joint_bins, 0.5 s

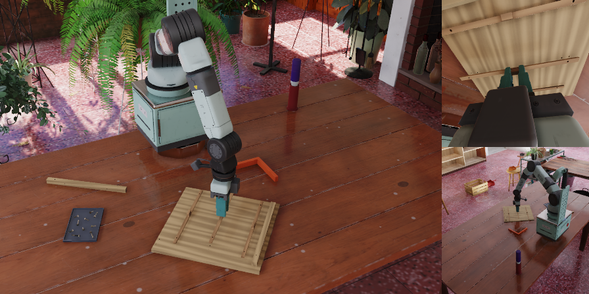R joints 17 55 16 104 -32 25 -24, 469 -76 56, 0 -1 -100, 71 -70 0, 17. Camera 1553 -698 1068, -73 42 -54, 48 88 2

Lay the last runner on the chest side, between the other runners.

128 130 127 127 128 127 128 0
